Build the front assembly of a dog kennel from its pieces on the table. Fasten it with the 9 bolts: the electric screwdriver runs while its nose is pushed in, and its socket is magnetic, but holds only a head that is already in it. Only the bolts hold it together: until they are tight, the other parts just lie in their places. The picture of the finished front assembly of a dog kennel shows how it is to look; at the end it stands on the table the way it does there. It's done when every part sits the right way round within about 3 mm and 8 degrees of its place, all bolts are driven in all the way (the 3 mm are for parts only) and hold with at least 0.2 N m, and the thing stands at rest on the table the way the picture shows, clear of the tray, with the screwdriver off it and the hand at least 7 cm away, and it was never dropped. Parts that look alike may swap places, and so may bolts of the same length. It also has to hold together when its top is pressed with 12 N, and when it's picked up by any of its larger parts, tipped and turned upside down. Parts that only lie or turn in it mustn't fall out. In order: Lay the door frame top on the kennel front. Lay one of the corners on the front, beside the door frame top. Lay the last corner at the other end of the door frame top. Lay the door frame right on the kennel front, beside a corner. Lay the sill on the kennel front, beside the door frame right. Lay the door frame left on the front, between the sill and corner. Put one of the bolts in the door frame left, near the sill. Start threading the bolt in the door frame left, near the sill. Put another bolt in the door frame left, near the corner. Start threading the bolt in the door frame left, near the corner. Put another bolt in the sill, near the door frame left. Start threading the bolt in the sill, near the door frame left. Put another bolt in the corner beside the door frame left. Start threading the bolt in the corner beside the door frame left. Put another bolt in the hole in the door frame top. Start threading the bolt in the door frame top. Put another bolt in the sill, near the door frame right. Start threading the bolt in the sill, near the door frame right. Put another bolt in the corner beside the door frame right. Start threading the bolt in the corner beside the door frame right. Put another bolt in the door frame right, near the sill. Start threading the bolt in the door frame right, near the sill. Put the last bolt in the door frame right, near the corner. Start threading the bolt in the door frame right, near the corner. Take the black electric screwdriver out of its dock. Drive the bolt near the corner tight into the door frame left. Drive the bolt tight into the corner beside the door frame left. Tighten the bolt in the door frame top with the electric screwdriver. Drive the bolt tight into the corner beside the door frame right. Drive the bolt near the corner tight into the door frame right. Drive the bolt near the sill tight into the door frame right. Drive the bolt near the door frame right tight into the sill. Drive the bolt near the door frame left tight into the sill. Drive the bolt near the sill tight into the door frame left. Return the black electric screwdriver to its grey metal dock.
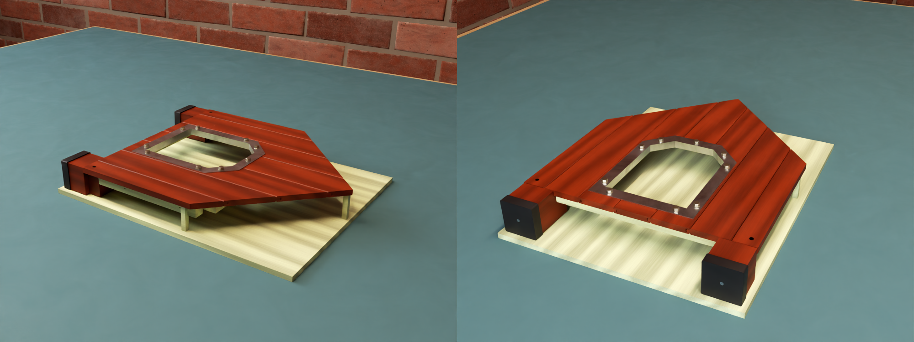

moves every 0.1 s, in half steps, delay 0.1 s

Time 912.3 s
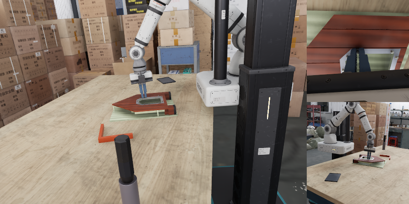C520 R484594526505600499600495507005e534459520

R503504499500610500500
R502504501500610500500
R502504501500608500500
R502504501501608498500
R502504501500608500500
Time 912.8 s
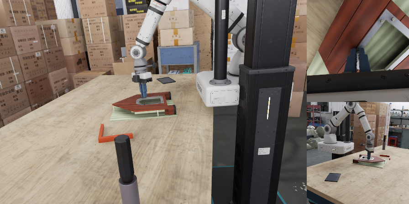C520 R484594526502600494552494415005e535459522

R502504501500606500500
R502504501500574500500
R502504501501532498500
hold
hold
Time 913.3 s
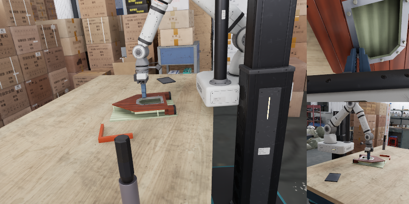C520 R484594526498600494493494400005e536458522

hold
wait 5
R502502501
R502500501500500500514
R502500501500500500509
hold
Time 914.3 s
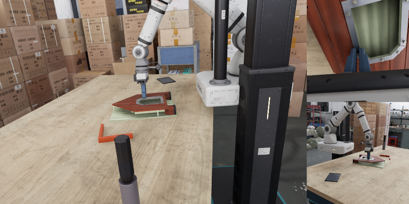C520 R484594526498600494492494401010e536458522

hold
hold
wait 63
R501500498500498500500
R501500498506486499500
R498500499513470499500
